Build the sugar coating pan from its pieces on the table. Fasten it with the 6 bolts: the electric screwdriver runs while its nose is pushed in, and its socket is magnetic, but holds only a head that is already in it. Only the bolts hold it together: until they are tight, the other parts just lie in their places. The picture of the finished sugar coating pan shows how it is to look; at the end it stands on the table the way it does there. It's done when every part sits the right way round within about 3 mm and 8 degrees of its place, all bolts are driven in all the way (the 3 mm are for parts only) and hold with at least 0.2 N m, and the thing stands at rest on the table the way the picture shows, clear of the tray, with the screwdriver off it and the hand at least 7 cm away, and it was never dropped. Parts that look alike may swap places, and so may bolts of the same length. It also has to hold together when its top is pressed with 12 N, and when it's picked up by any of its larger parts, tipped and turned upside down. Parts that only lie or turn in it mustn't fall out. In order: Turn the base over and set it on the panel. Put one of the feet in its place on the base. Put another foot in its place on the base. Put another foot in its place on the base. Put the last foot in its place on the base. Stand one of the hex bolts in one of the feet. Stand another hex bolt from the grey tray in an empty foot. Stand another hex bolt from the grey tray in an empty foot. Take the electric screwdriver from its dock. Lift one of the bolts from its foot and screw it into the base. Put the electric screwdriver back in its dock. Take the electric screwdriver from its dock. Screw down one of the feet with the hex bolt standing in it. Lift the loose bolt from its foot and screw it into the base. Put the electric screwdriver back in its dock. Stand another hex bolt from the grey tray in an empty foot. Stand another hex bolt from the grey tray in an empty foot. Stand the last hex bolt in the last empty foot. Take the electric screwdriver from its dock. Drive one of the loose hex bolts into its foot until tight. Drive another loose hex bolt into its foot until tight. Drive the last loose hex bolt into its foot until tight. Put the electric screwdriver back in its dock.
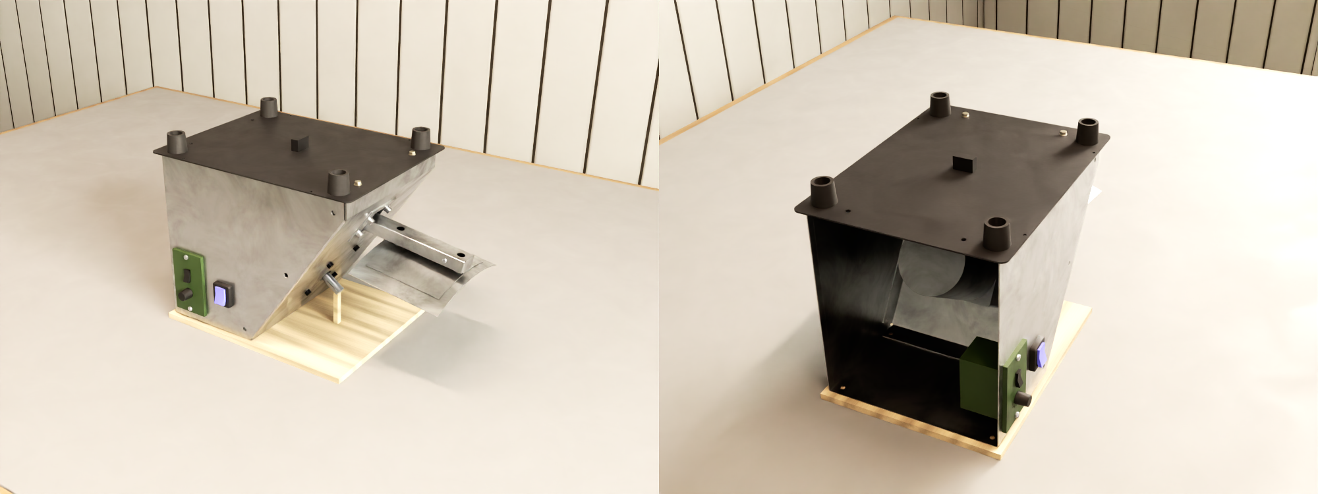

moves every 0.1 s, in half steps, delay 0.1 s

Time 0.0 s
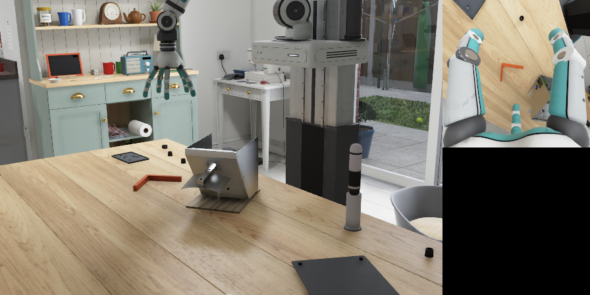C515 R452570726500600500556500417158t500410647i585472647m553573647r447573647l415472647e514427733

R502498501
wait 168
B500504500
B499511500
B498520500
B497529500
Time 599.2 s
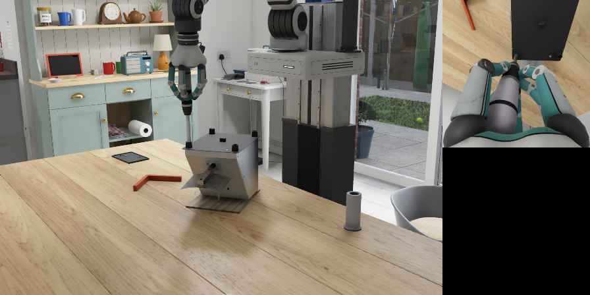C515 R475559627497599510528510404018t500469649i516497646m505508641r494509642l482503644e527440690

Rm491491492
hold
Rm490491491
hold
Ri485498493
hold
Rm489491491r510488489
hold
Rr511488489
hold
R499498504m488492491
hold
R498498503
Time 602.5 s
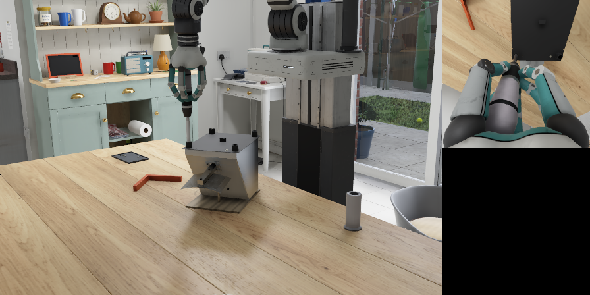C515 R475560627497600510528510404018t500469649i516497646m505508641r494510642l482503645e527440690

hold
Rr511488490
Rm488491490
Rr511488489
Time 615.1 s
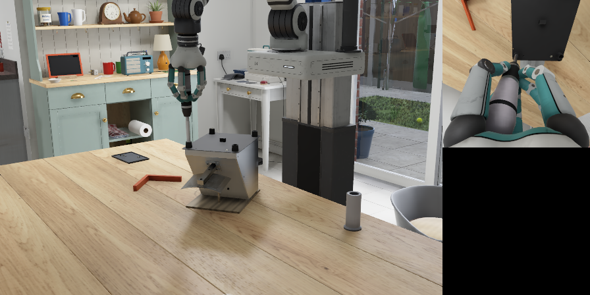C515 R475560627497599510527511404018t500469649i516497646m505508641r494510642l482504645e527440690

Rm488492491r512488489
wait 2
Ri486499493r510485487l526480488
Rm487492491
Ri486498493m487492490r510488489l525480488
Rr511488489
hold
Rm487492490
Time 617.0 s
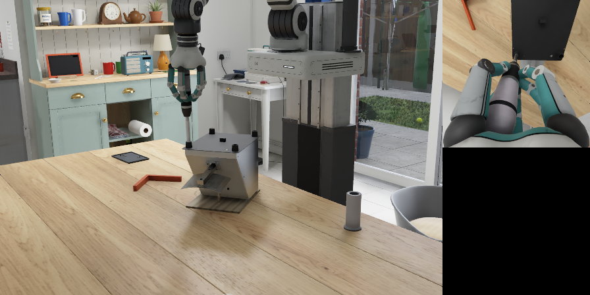C515 R475560626497599510527511404018t500469649i516497646m505507641r494510642l482503645e526440689

R501496503497500501500
hold
Rm490492491
Rm489492491r511488489
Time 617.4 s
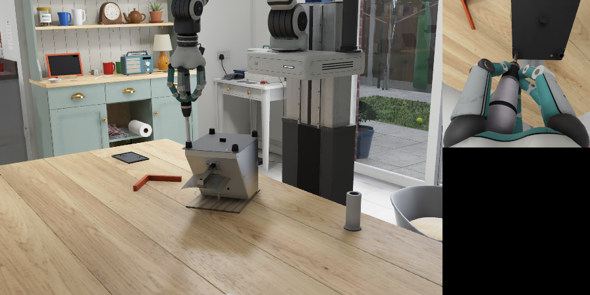C515 R475560626497600509527510404018t500469649i516497646m505508641r494510642l482503645e526440690

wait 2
R502496504500492500500
R504496505500472500500m488492491
R505498506498452499500
R506496509498442499500m488493491r510485487l526480487
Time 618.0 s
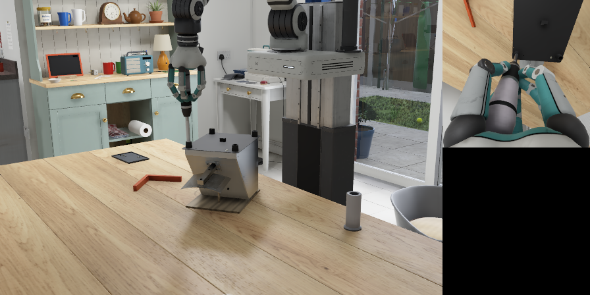C515 R475560626496599509536510407018t500469649i516497646m505508641r494510642l482503645e527440690

R506496509499442502500
R505498506499450502500r511487489
R504498505500468500500m487493491
R501496503500502500500
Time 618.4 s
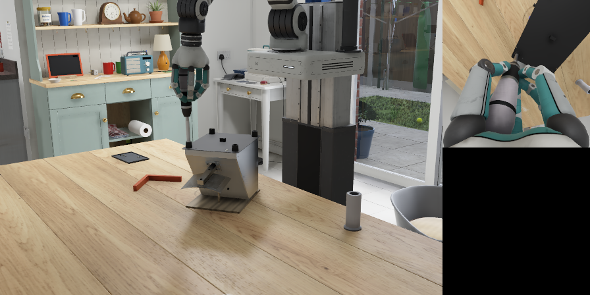C515 R476560627493600507570510429018t500469649i516497646m504508641r494509642l482503645e529438692

R498496499500536500500i485499492m492487490r511489490l525480488
R497496498498560499500i484501491r511485487l526481487
R494496498498570499500i486498493m492491492r510488490l525480488
R493496500500574500500
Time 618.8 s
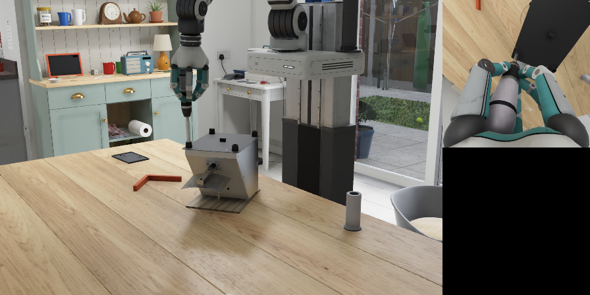C515 R476560627494600508555510417018t500469649i516497646m505507641r494510642l482503645e528439691

R493498500500574500500m491492492
R493496500500574500500
R492496502499572502500m490492492
R493496503499560502500
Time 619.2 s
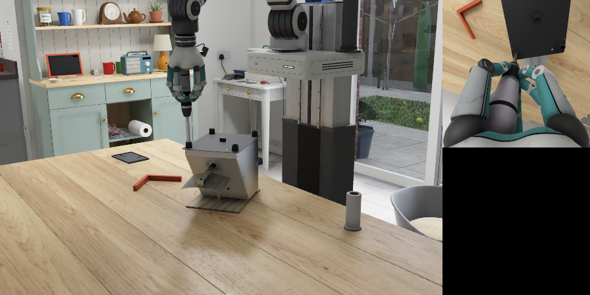C515 R474560626499599510503510401018t500469649i516497646m505508641r494510642l482503645e525441689

R495496504498540499500
R501496503498502499500
R505496503499468502500m489492491r510488489
R508496503499450502500
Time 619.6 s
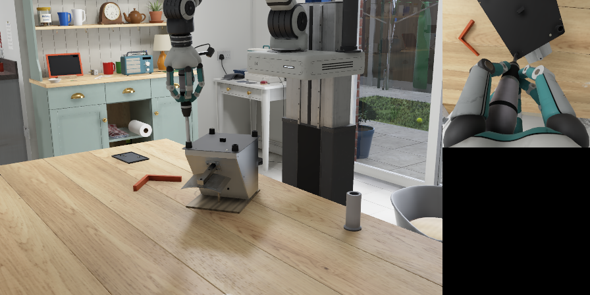C515 R473560626502599510479510403018t500469649i516497646m505508641r494510643l482503645e525442689

R508496503500444500500i486497493r511488489
R508496503500442500500l526480487
R507498505500450500500
R504498505500472500500m488492491
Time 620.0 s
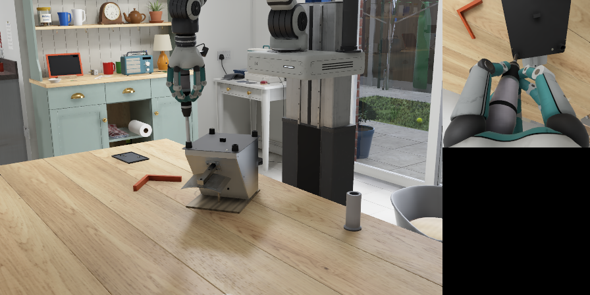C515 R475560626498599510515510402018t500469649i516497646m505508641r494510642l482503645e526441689

hold
Ri486498493m488493491r510485487
hold
Ri486497493r511487489
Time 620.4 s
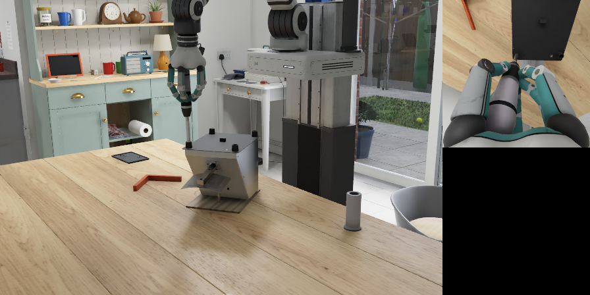C515 R475560626497599510527510404018t500469649i516497646m505508641r494510642l482503645e526440689

Rm488493491r511488489
Ri485499492m492487490r510489490
Rr511489490l525480488
Ri485498493m491491492
R502496504497484501500
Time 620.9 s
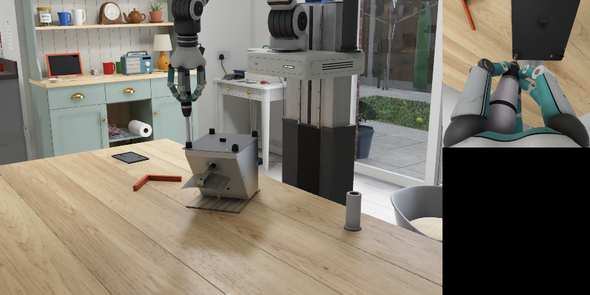C515 R475560626497599510527510404018t500469649i516497646m505507641r494510642l482503645e526440689

R504496505497462501500
R505496506500448500500
R505496506500442500500m490491491r511488489
R504496508500444500500i486498493
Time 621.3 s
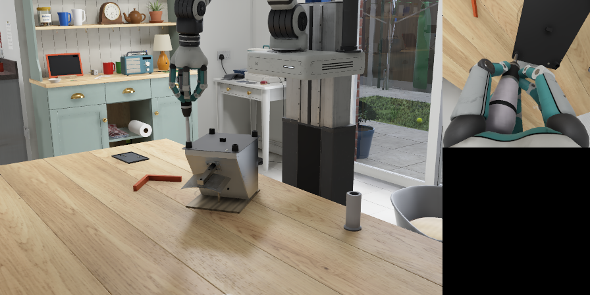C515 R476560627494599508554510416018t500469649i516497646m505507641r494510642l482504645e527439690

R504496508500452500500m489491491
R502496504498480499500m489492491
R502496501500518500500i485499492r510485487l526480487
R498498499499548502500m488492491
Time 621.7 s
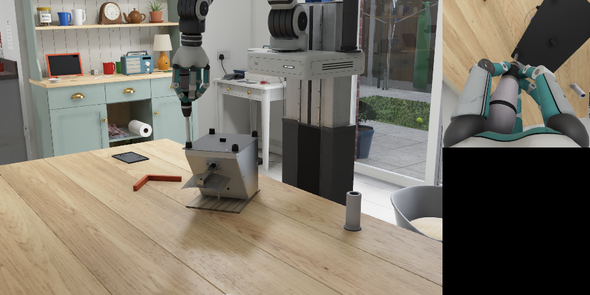C515 R476560627493600507572510431018t500469649i516497646m505508641r494510642l482504645e529438692

R495498497499566502500i486498493r510488489l525480488
R492498497500574500500
R493498500498574499500r511488489
R493498500498574499500
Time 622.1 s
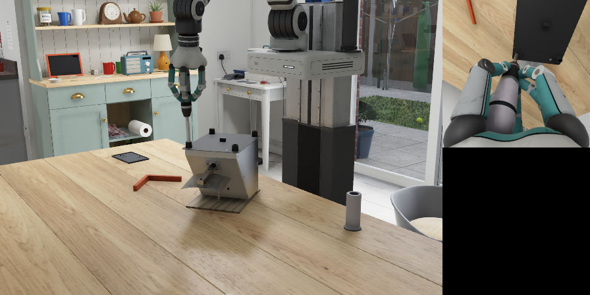C515 R475560626496599510531510405018t500469649i516497646m505508641r494510642l482503645e527440690

R493496503500574500500m488492491
R493498503500566500500m487493491r510485487l526480487
R493498503497554501500
R496498502497526501500m487492490r511487489
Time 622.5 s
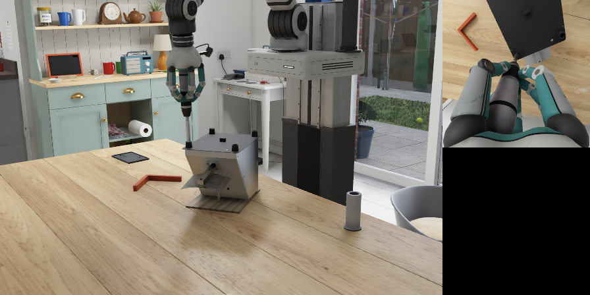C515 R473560626501599510480510403018t500469649i516497646m504508641r494510642l482503645e524442689

R501498503500488500500i485500492m492487490r511489490l525480488
R506496502500460500500
R508496503500446500500i486498493m491491492r511488490
R508496503497442501500
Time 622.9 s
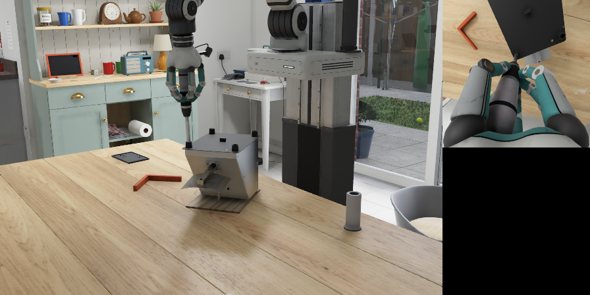C515 R474560626500599510492510401018t500469649i516497646m505507641r494510642l482503645e524442689

R507496505497442501500r510488489
R505496506500458500500m490491491
R503496502500480500500r511488489
R502496501m489491491
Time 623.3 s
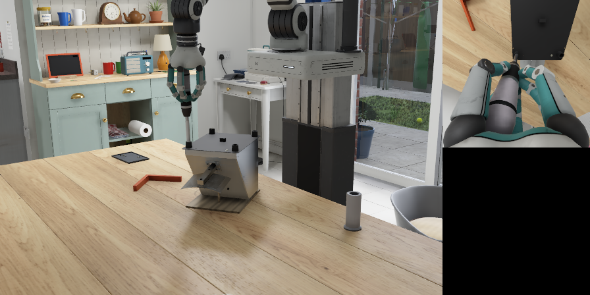C515 R475560626497599510527510404018t500469649i516497646m505507641r494510642l482504645e526440690

R501496503
hold
Rm489492491
Rm488492491
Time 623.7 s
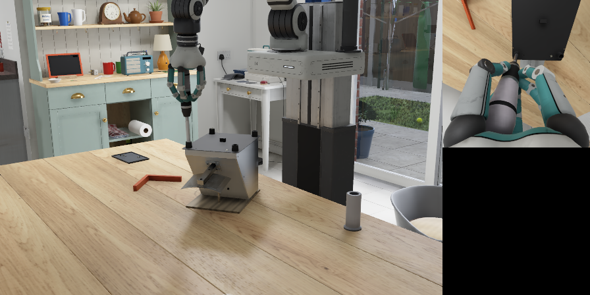C515 R475560626497599510528510404018t500469649i516497646m505507641r494510642l482503645e526440690

Ri486499493r510485487l526480487
hold
Rm491490492r509488490l525480488
Rr510489490
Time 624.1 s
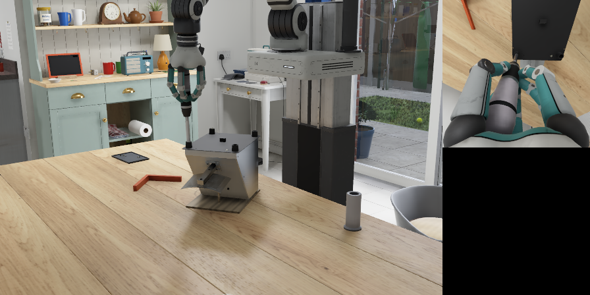C515 R475560626497599510528510404018t500469649i516497646m505508641r494509642l482503645e526440690

hold
Ri486498493m491491491
Rm490491491
hold
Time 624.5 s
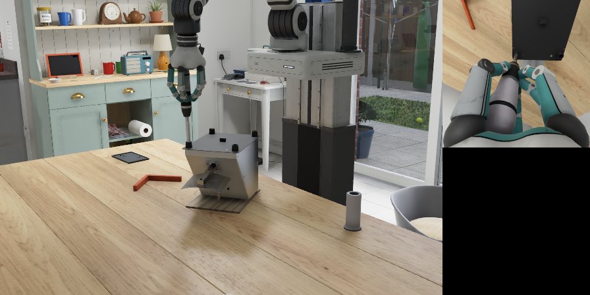C515 R475560626497599510528510404018t500469649i516497646m505507641r494510642l482503645e526440690

hold
Rr511488490
hold
Rm489491491
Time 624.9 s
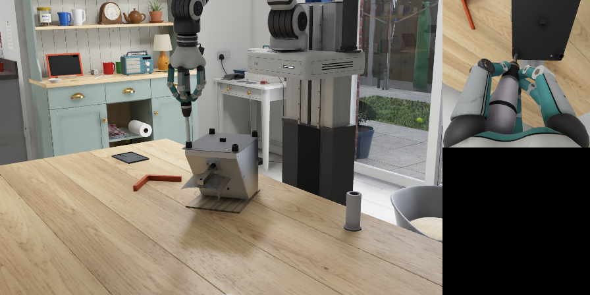C515 R475560626497599510528510404018t500469649i516497646m505507641r494510642l482503645e526440690

Rr511488489
hold
Ri486499493m489492491r510485487l526480487
hold
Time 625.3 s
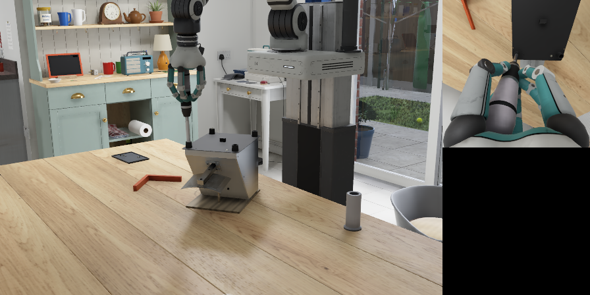C515 R475560626497599510528510404018t500469649i516497646m505507641r494510642l482503645e526440690

Ri486498493r510488489
Rm488492490
Rr511488489
hold
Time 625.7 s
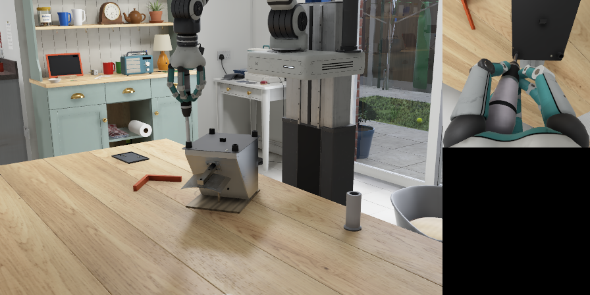C515 R475560626497599510528510404018t500469649i516497646m505507641r494510642l482503645e526440690

Rr510485487
Ri487499493
Ri487498493m487492490r510487489
Rr511488489
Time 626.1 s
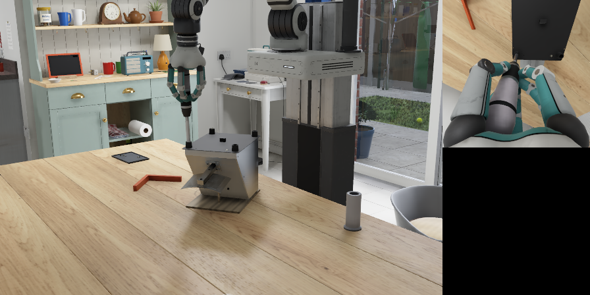C515 R475560626497599510528510404018t500469649i516497646m505507641r494509642l482503645e526440690

Ri487498494
hold
Rm487493490r510485487
Rm486493490
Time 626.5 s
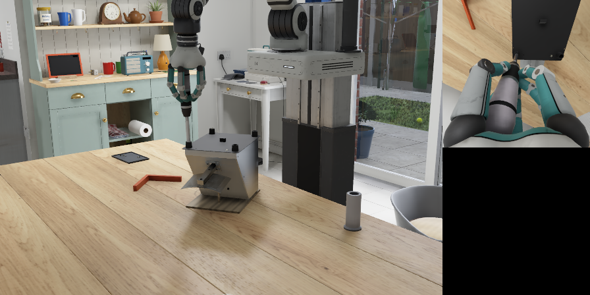C515 R475560626497599510528510404018t500469649i516497646m504508641r494510642l482503645e526440690

hold
Ri485500493m492487490r510489490
Rr511489490l525480488
Ri486499493m492491492r511488490
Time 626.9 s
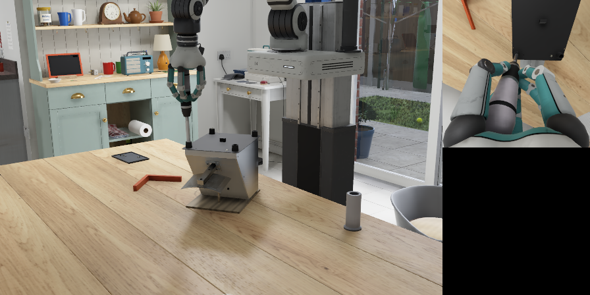C515 R475560626497599510528510404018t500469649i516497646m505507641r494510642l482503645e526440690

Rm490491492
Rm490491491r510488489
R502496504i486498493
Rm489491491r511488489
